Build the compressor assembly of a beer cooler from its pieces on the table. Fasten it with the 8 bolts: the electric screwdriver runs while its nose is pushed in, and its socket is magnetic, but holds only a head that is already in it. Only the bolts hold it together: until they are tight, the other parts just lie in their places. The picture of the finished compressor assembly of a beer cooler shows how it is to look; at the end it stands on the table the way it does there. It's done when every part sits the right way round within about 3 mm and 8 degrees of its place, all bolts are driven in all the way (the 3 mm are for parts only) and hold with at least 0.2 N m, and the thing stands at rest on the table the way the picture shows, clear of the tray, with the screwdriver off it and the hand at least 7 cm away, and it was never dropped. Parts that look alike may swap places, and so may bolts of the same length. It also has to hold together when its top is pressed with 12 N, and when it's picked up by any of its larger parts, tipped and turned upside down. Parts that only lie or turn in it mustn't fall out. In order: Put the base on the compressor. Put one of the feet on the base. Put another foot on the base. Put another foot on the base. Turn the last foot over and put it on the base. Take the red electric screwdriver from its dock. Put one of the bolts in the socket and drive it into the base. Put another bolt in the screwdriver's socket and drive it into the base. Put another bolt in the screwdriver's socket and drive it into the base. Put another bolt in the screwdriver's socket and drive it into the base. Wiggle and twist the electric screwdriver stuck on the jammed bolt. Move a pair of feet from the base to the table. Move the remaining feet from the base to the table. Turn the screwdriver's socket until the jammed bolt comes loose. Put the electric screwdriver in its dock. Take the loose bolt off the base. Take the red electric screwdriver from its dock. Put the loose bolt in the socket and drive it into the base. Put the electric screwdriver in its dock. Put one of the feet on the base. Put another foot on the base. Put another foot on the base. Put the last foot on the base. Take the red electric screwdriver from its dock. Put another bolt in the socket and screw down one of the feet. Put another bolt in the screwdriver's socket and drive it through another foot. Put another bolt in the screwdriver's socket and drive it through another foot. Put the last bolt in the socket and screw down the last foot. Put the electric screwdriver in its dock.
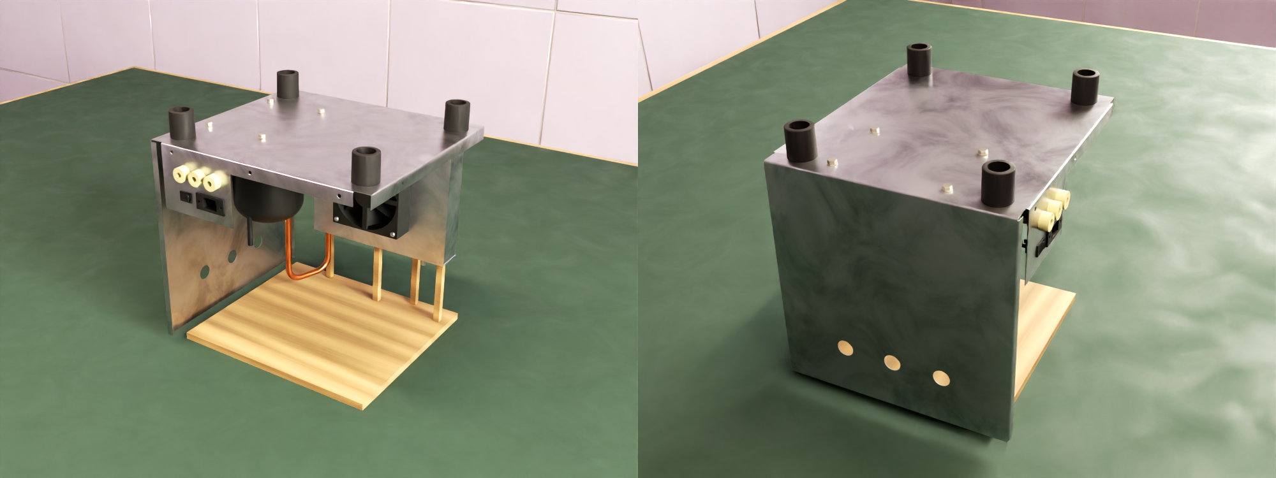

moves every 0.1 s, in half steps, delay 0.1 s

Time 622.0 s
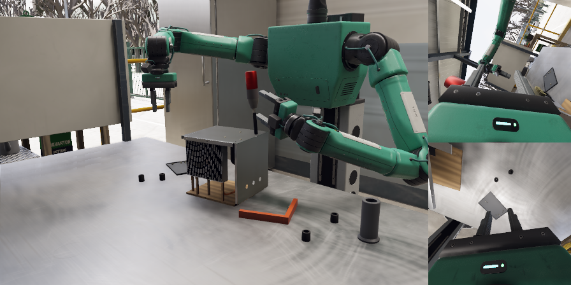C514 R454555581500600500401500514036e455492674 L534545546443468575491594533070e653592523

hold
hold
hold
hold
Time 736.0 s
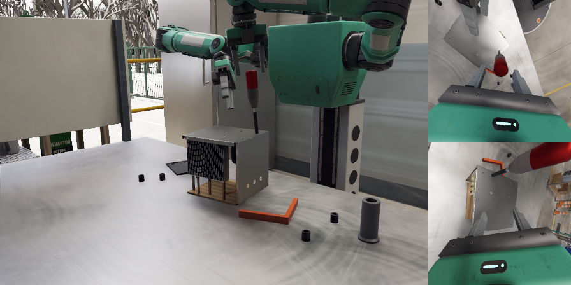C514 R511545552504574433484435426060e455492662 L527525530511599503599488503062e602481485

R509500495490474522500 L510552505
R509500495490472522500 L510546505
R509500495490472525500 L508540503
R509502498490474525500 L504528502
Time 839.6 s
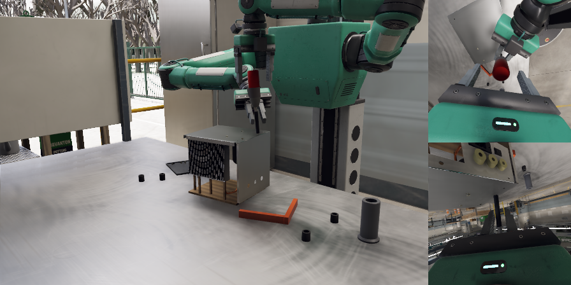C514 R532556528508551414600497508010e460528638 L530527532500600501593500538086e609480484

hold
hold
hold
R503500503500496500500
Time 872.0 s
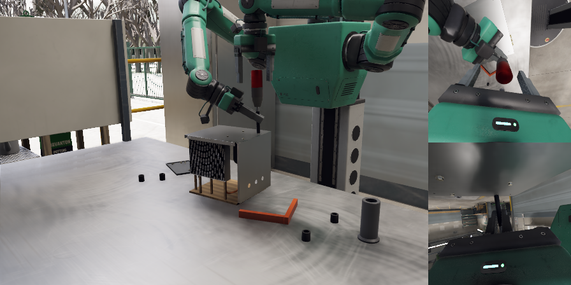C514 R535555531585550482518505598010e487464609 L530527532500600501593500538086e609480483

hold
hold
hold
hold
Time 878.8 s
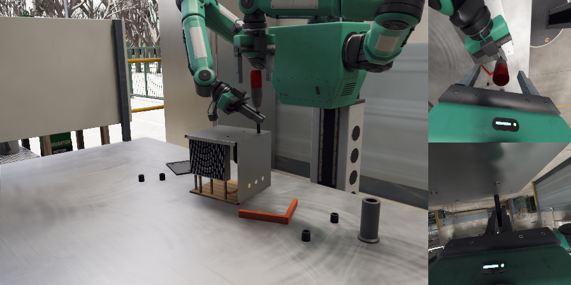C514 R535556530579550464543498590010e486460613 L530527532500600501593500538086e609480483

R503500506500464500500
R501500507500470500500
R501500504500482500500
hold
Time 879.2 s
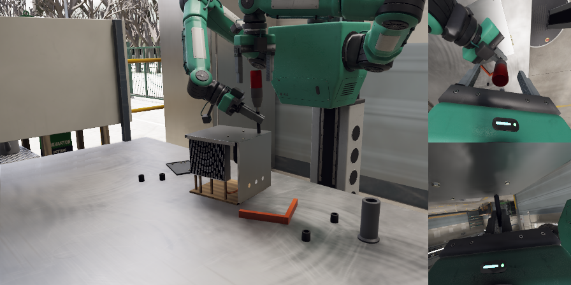C514 R536556530585550481523498597010e488463608 L530527532500600501593500538086e609480483

R500500503
hold
hold
hold
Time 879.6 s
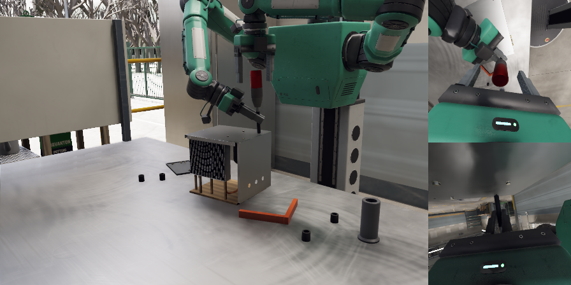C514 R536556530585549481522499597010e488463608 L530527532500600501593500538086e609480483

hold
hold
hold
hold
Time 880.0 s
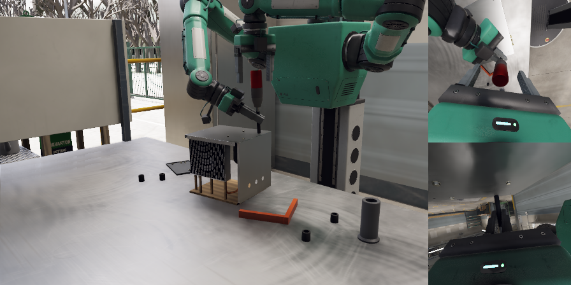C514 R536556530585549481522499597010e488463608 L530527532500600501593500538086e609480483

hold
hold
hold
hold
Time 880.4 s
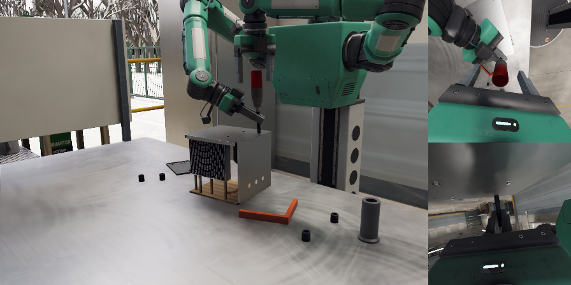C514 R536556530585549481522499597010e488463608 L530527532500600501593500538086e609480483

hold
hold
hold
hold
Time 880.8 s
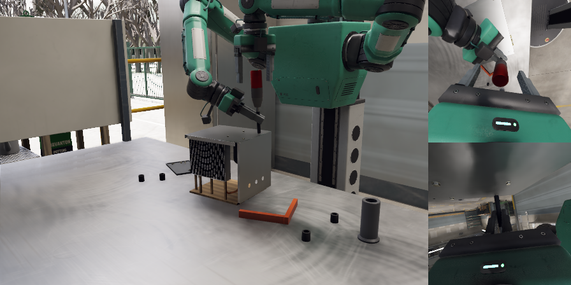C514 R536556530585549482522498597010e488463608 L530527532500600501593500538086e609480483

hold
hold
hold
R499500501501500501515
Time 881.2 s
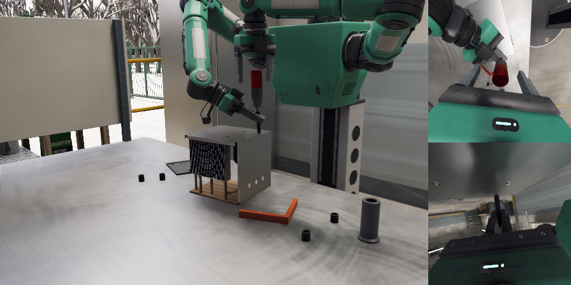C514 R536556530585549481522498597010e488463608 L530527532500600501593500538086e609480483

R499500501501500501514
R500498503
hold
R503498503500504500500
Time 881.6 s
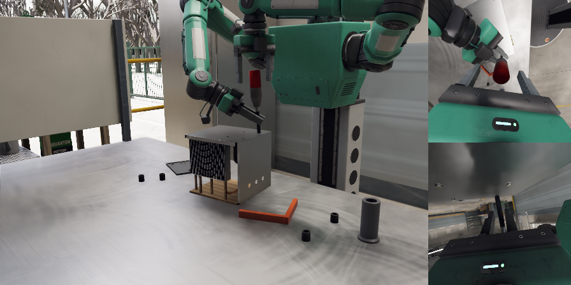C514 R535556530585550482522498597024e488463608 L530527532500600501593500538086e609480483

R501498501500520500500
R500496500500532500500
R499496499500538500500
R499498499500538500500
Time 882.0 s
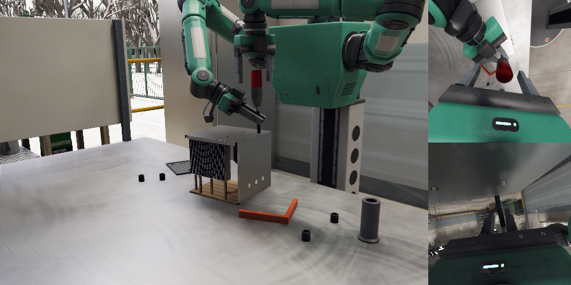C514 R536556530579550465541498591024e484461614 L530527532500600501593500538086e609480483

R499498499501538499500
R499498499503538500500
R499498499500536500500
R497498497500538500500
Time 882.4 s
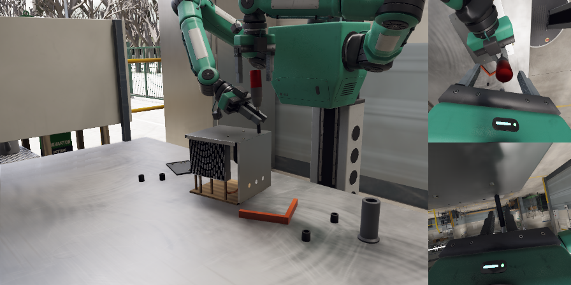C514 R535556528565550443568497574024e477463622 L530527532500600501593500538086e609480483

R496498498500538500500
R500498500500538500500
R500500503501536499500e418666571
R497500503501536499500
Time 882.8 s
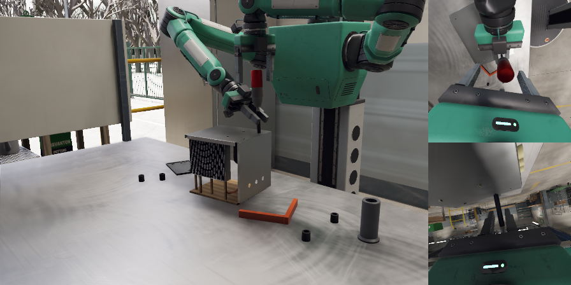C514 R535556528549550429583496555024e461488636 L530527532500600501593500538086e609480483

R493498498500538500500
R493500498500540500500
R496498498500540500500
R499498499500538500500
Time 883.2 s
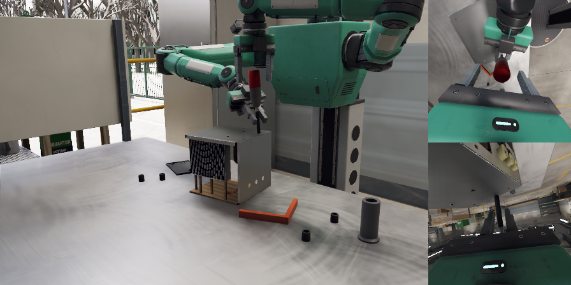C514 R533556528527551418596495529024e457517642 L530527532500600501593500538086e609480483

R499498499500538500500
R497498500500534500500
hold
R501498501499506501500
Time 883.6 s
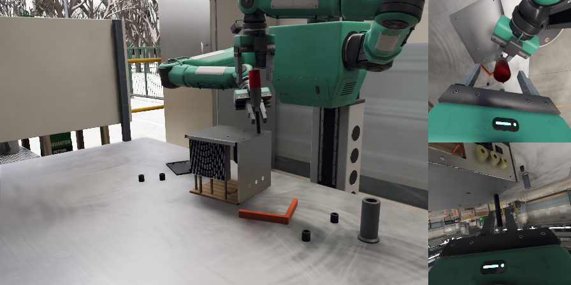C514 R533555527509551415600495507024e460526638 L530527532500600501593500538086e609480483

hold
hold
R501500501500500500476
hold
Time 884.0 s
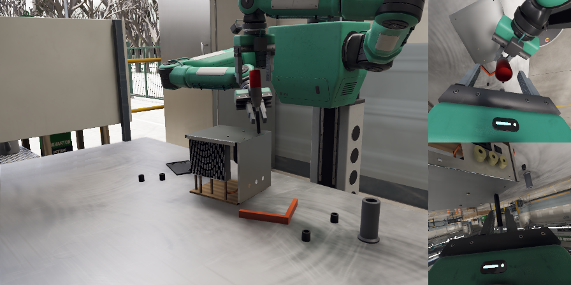C514 R532555527508551414600495506010e460527637 L530527532500600501593500538086e609480483

hold
hold
hold
hold
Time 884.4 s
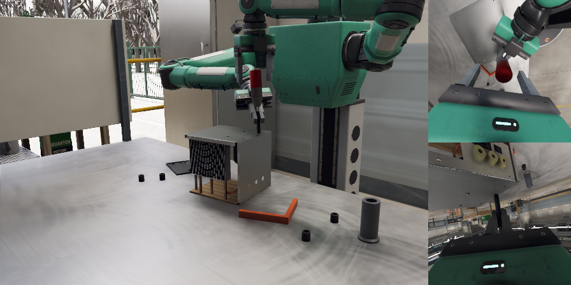C514 R533555527508550414600495506010e460527637 L530527532500600501593500538086e609480483

hold
R503500503501488499500
R505500503503472500500
R507500505500464500500
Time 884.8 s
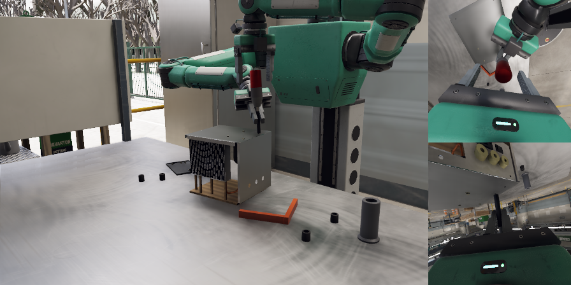C514 R533555527516551416599495516010e459524639 L530527532500600501593500538086e609480483

R505500506500462500500
R507502507500462500500
R508502506503462500500
R508502506503466500500
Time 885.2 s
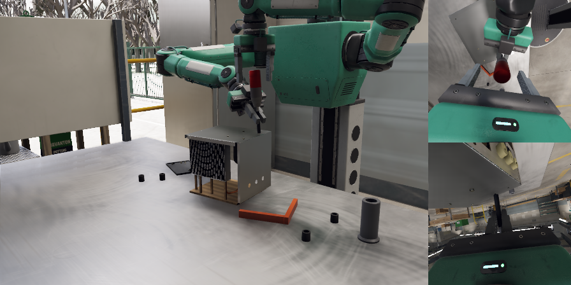C514 R534555528542551425589495546010e457508641 L529527532500600501593500538086e609480483

R510502505501472499500e526352460
R510502505500476500500
R505500503501472501500
R503500503501468501500
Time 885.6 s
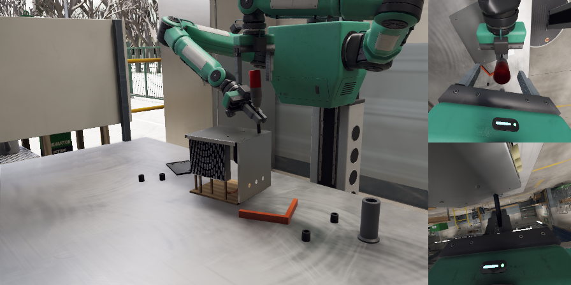C514 R535555528555549433579495561010e467474630 L529527532500600501593500538086e609480483

R501500504503466503500e596394425
R503500506503464503500e560458447
R501500507500462503500e533490459
R500500508499462501500
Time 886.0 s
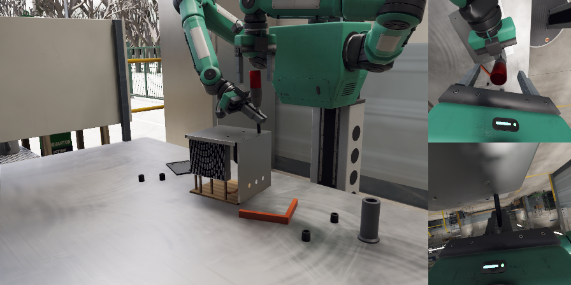C514 R536555529571550451559495580010e482460618 L530527532500600501593500538086e609480483

R500500508499464501500
R501502507500464503500
R501502507500462503500
R501502507500464503500
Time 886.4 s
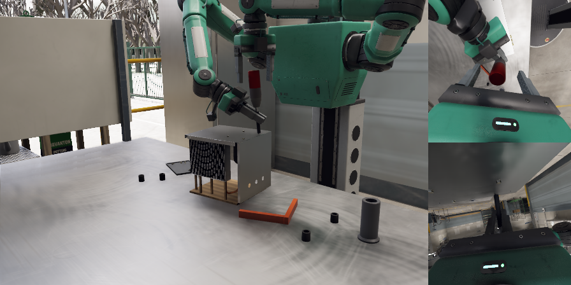C514 R537555530582550472535495594010e487461611 L530527532500600501593500538086e609480483

R500502506500476503500
R498502504500490503500
hold
hold
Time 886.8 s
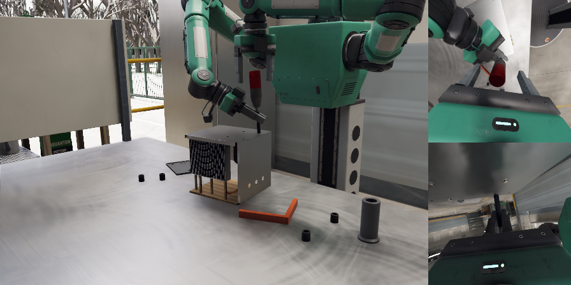C514 R537556530584550482524495597010e489462607 L530527532500600501593500538086e609480483

hold
hold
hold
hold
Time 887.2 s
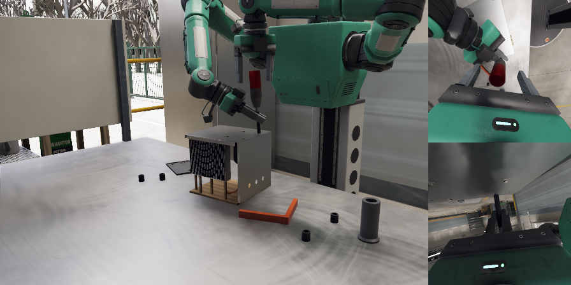C514 R537556530584550482524495597010e489462607 L530527532500600501593500538086e609480483

hold
hold
hold
hold
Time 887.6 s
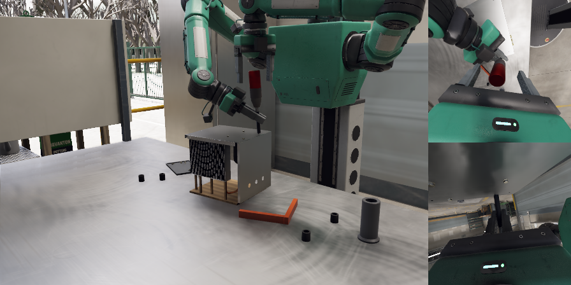C514 R537556530584550482524495597010e489463607 L530527532500600501593500538086e609480483

hold
hold
hold
hold
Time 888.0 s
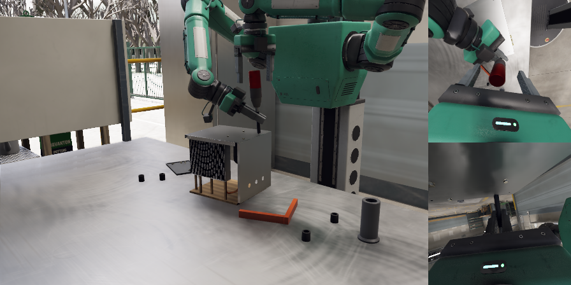C514 R537556530584550482524495597010e489463607 L530527532500600501593500538086e609480483

hold
hold
hold
hold
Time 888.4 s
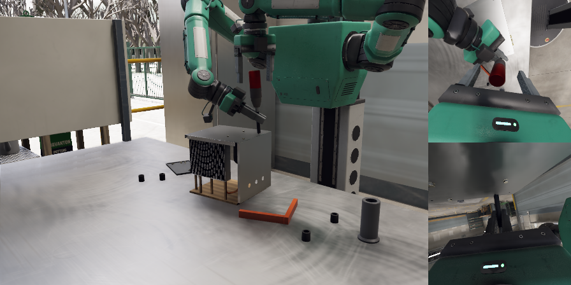C514 R537556530584550482524495597010e489463607 L530527532500600501593500538086e609480483

hold
hold
R497500503500500503515
R497500503499500501514
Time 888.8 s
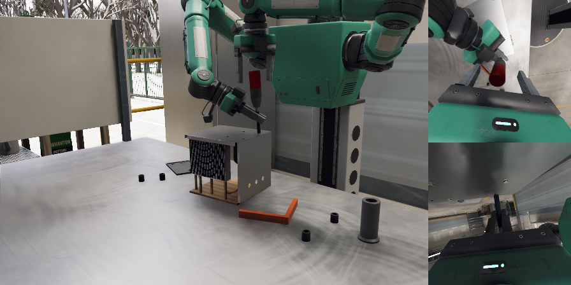C514 R537556530584551482524495597010e489462607 L530527532500600501593500538086e609480483

hold
hold
R503498503501504501500
R503498500500518500500
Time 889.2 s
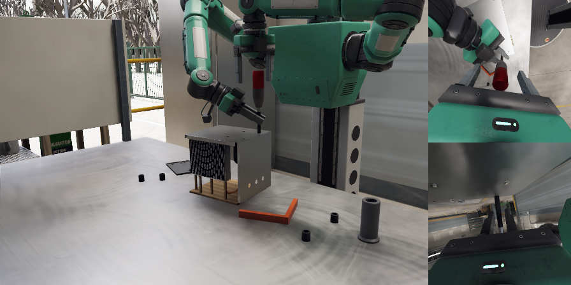C514 R536556530584551481525495597024e489462608 L530527532500600501593500538086e609480483

R499498499500532500500
R496496498500538500500
R496496498500538500500
R499498499500538500500
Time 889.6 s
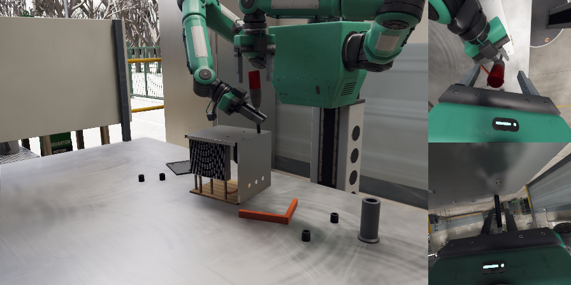C514 R536556529576551460549495587024e484460615 L530527532500600501593500538086e609480483

R497500500501538499500
R496498498500538497500
R496498498499538499500
R496498498500536500500
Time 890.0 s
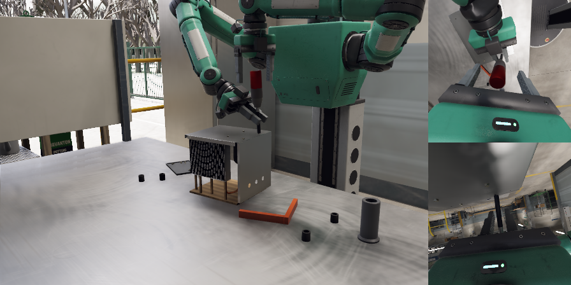C514 R535556528562550440572494569024e474466625 L530527532500600501593500538086e609480483

R497500500500536500500
R499500501500536500500e417666572
R496500504501538499500
R493498501500538500500
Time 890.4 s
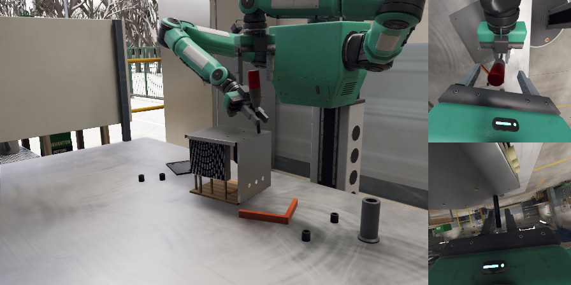C514 R534556528544551426588493548024e458497639 L529527532500600501593500538086e609480483

R493498498500538500500
R496498498500538500500
R497498500500538500500
R496498498499538499500
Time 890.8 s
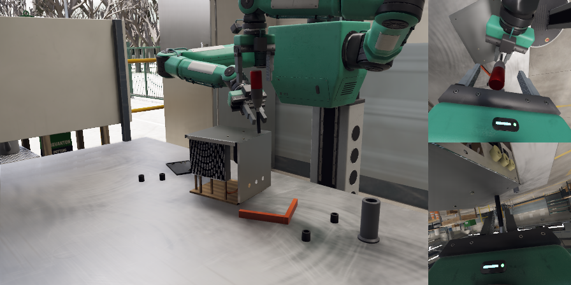C514 R533556528522551417597493521024e458519641 L530527532500600501593500538086e609480483

R496496498497534500500
R499498501499520501500
R501498501
hold
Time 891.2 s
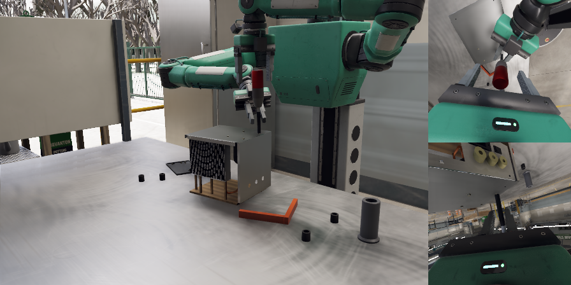C514 R532555528508551414600493505024e460526638 L530527532500600501593500538086e609480483

R501498501500500500476
hold
hold
hold
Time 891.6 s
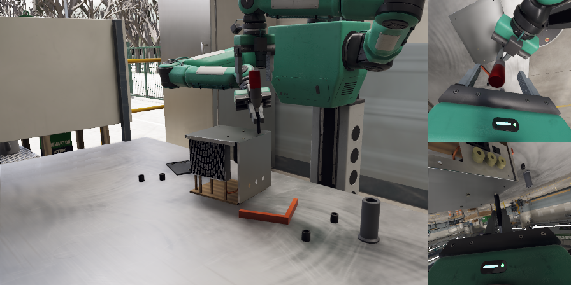C514 R532555528509551414600492505010e460526638 L530527532500600501593500538086e609480483

hold
hold
hold
R501500501499488501500
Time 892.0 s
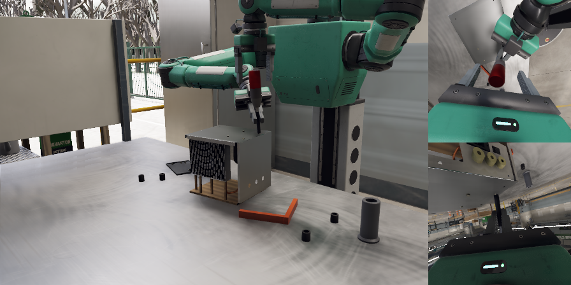C514 R532555528509551414600492505010e460526638 L530527532500600501593500538086e609480483

R504502502499474501500
R504502502500466500500
R504502502501464501500
R505502503500462503500
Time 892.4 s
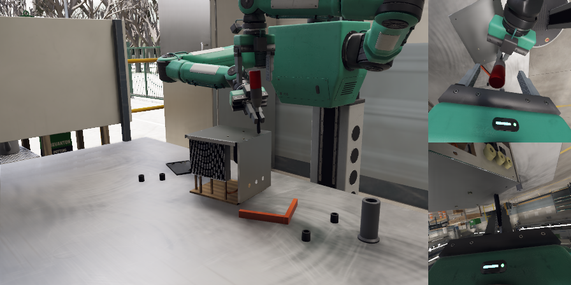C514 R533555528528551419596492528010e457517642 L530527532500600501593500538086e609480483

R507502505499462501500
R508502503500466500500
R510504502501472501500
R510504502501474501500
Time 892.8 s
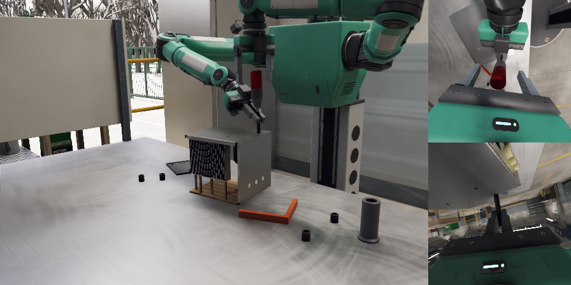C514 R534555528549550428585492552010e459491638 L529527532500600501593500538086e609480483

R506502500499474501500e597314413
R504500502500468503500e607356412
R504500502501464504500
R503500503501464501500e554466446
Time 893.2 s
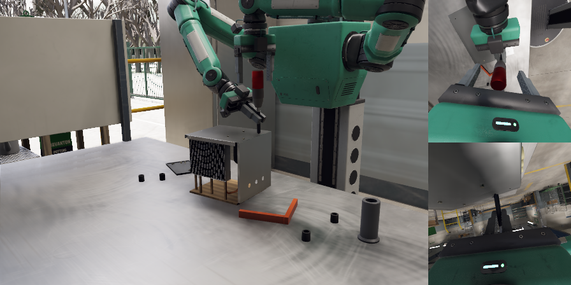C514 R535555529564550442571492570010e479460622 L530527532500600501593500538086e609480483

R503500503500464500500e528498462
R503500506499462501500e516512467
R503500506497464503500
R503502506499464501500
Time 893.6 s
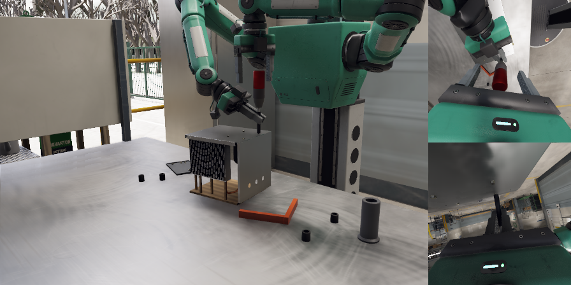C514 R536555529577550462548492587010e484460615 L530527532500600501593500538086e609480483

R501502504499464501500
R503502506499464501500
R501502504499476501500
hold
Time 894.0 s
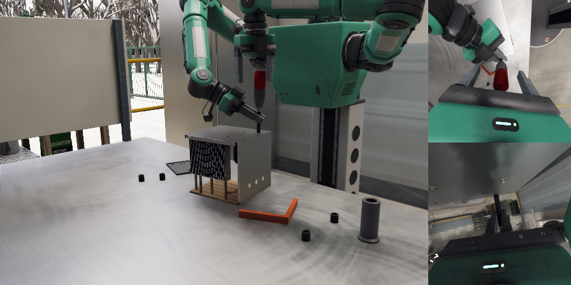C514 R536555530584550481526491596010e488463608 L530527532500600501593500538086e609480483

R499502501499498501500
hold
hold
hold
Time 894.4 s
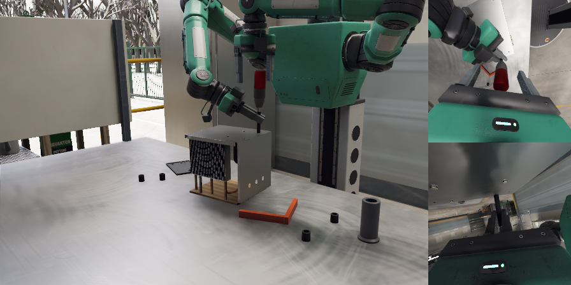C514 R536555530585550482525491596010e488463608 L530527532500600501593500538086e609480483

hold
hold
hold
hold
